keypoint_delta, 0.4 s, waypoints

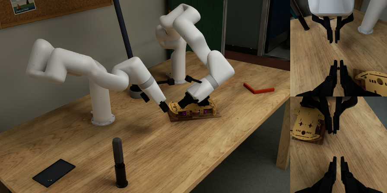R 48 665 1261, 48 87 15, 30 0 -96, 10. L 147 677 1307, -83 50 -26, -29 0 96, 6. Camera 815, -3 44 90, 100 6 0

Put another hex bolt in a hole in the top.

R425508450502498501494503499 L469481557517525497514525509
